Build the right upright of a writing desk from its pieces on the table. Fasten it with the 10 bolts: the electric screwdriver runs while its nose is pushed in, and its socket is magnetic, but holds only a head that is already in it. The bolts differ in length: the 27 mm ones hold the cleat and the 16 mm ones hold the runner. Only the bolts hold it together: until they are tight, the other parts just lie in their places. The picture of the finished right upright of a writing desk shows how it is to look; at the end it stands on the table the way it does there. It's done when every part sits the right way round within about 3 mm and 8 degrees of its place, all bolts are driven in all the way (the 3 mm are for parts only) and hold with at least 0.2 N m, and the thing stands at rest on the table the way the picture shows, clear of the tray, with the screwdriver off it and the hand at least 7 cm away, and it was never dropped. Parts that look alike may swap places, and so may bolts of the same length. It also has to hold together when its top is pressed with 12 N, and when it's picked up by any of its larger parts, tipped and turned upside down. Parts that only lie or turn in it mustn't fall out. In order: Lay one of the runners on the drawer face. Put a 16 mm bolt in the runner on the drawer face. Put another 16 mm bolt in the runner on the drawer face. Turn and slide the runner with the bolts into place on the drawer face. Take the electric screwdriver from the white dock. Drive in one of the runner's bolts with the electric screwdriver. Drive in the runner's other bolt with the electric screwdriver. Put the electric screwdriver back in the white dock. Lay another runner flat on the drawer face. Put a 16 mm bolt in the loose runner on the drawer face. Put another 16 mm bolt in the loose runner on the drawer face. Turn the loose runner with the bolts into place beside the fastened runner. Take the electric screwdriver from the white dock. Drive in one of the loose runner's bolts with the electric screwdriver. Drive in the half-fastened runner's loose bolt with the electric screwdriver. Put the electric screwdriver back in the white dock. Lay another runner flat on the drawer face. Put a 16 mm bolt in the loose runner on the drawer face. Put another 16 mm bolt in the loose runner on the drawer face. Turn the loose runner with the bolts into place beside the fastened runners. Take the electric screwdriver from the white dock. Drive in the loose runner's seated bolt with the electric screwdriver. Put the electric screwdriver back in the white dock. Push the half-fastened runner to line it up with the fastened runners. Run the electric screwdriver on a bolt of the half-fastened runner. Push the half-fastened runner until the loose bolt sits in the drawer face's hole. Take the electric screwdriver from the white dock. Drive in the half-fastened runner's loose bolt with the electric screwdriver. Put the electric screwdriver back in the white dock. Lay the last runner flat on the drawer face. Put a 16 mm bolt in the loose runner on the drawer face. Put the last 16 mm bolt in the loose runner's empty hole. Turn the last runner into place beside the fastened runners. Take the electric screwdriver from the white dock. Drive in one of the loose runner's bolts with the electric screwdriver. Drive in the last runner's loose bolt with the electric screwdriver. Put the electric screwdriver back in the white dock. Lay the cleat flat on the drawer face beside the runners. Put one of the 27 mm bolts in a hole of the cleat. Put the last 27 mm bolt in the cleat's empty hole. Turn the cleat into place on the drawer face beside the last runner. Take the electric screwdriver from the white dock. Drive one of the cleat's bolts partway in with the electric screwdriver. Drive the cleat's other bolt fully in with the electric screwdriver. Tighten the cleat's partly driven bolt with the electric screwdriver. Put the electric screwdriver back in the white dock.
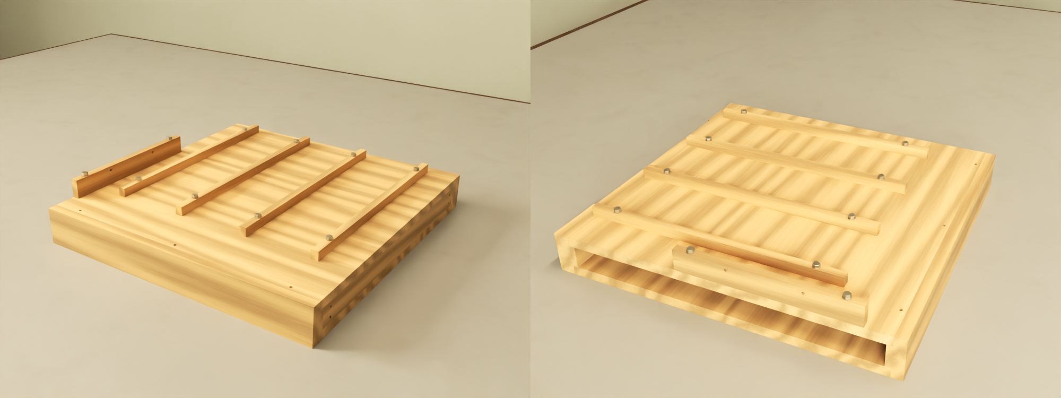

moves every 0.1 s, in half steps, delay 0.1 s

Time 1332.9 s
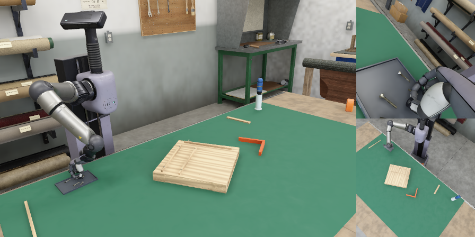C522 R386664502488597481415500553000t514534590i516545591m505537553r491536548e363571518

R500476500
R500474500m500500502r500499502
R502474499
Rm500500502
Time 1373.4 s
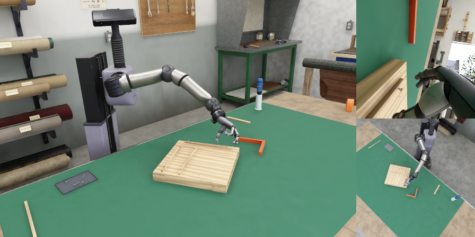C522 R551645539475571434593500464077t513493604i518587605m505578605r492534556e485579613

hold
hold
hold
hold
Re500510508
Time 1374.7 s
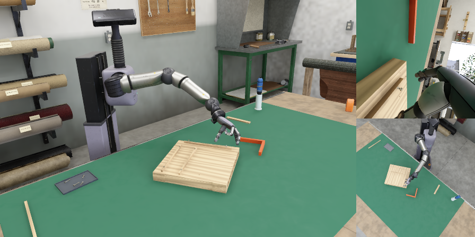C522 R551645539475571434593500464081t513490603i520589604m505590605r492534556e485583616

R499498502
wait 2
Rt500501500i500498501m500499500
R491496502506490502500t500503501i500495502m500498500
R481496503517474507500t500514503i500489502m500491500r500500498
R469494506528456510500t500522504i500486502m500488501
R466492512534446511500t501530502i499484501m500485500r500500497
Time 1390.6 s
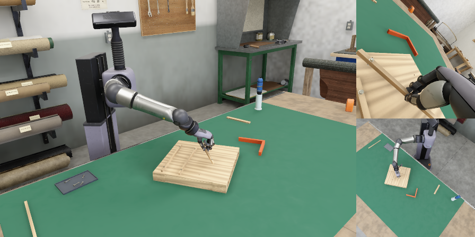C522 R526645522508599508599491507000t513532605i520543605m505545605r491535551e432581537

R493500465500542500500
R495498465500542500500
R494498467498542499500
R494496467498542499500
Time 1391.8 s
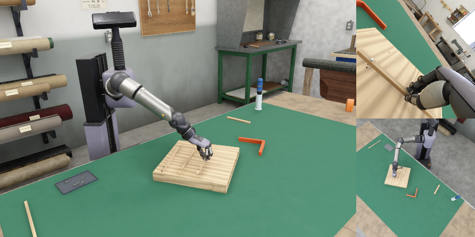C522 R524648510512599503590491458000t513532605i520543605m505545605r491535551e437571542

hold
hold
hold
hold
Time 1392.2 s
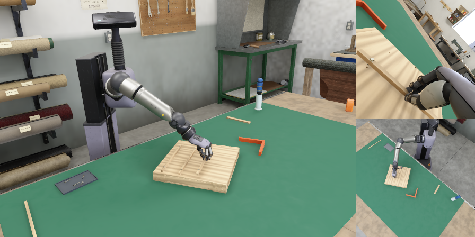C522 R524648510512599503590490458000t513532605i520543605m505545605r491535551e437571542

hold
hold
hold
hold
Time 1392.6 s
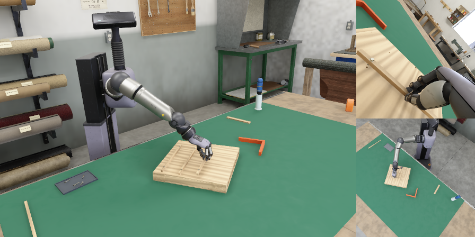C522 R524648510512599503590491458000t513532605i520543605m505545605r491535551e437571542

hold
hold
hold
hold
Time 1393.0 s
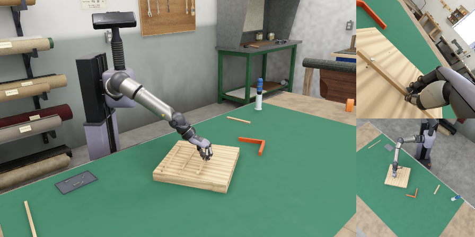C522 R524648510512599503590491458000t513532605i520543605m505545605r491535551e437571542

hold
hold
hold
hold
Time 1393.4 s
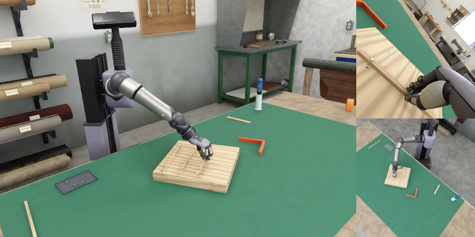C522 R524648510512599503590491458000t513532605i520543605m505545605r491535551e437571542

hold
Rt501505498
hold
hold
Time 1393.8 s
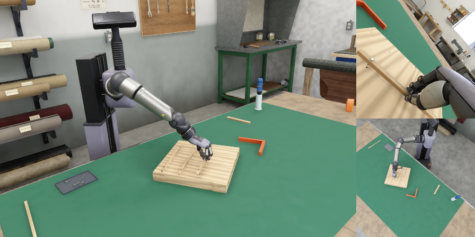C522 R524648510512599503590491458000t513532604i520543605m505545605r491535551e437571542

hold
hold
hold
hold
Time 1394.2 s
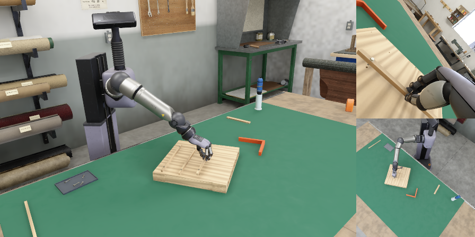C522 R524648510512599503590491458000t513533604i520543605m505545605r491535551e437571542

hold
Ri499497499
hold
hold
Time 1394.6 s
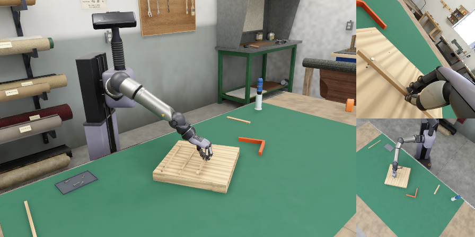C522 R524648510512599503590491458000t513533604i520543606m505545605r491535551e437571542

hold
hold
Rt501504499
hold
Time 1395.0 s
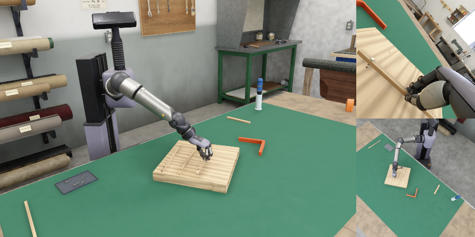C522 R524648510512599503590491458000t513533604i520543606m505545605r491535551e437571542

hold
hold
hold
hold
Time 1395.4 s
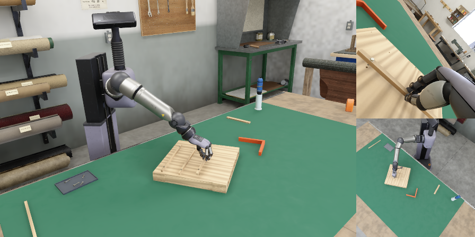C522 R524648510512599503590491458000t513532604i520542606m505545605r491535551e437571542

hold
hold
hold
hold
hold
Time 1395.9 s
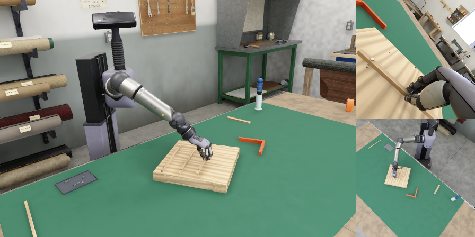C522 R524648510512599503590491458000t513532604i520542606m505545605r491535551e437571542

hold
hold
hold
Rt500505499
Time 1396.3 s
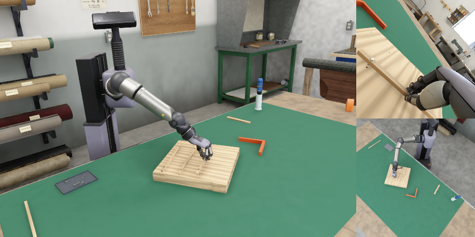C522 R524648510512599503590491458000t513532604i520542606m505545605r491535551e437571542

hold
hold
hold
hold
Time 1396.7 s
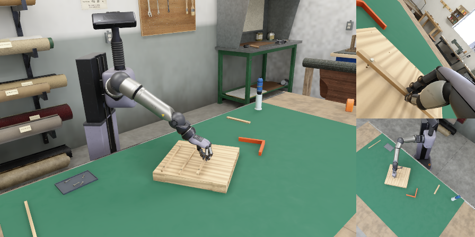C522 R524648510512599503590491458000t513532605i520542606m505545605r491535551e437571542

hold
hold
hold
hold
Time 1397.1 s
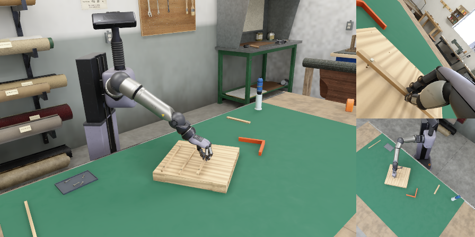C522 R524648510512599503590491458000t513532605i520542606m505545605r491535551e437571542

hold
hold
hold
hold
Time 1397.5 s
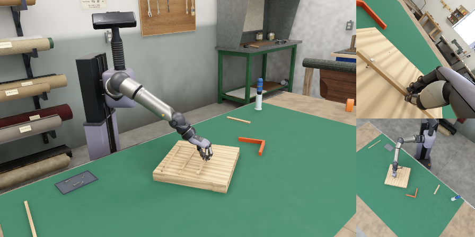C522 R524648510512599503590491458000t513532605i520542606m505545605r491535551e437571542

hold
Rt501505498
Rt501504499
R501500502499500502500i500498499m500499499
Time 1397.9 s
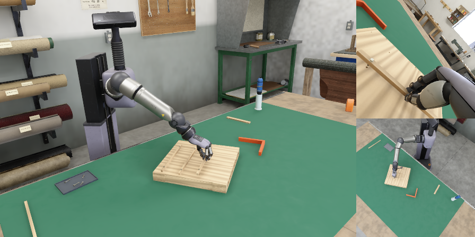C522 R524648510512599503590491458000t513532605i520542606m505545605r491535551e437571542

R504504501501500504500t501503499r500500501
R504508501500500506500
R502512501
R499512502t500503499i499499500m500499500r500500501
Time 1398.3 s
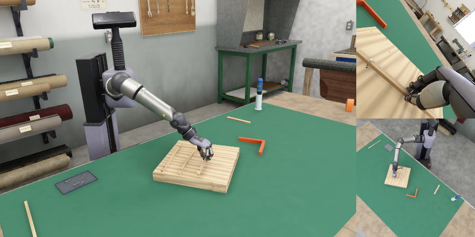C522 R525649510510599503590492458000t513532605i520542605m505545605r491535551e438571542

R499512502
R499512502
R499510502t501502499r500499501
R499508502i500498499
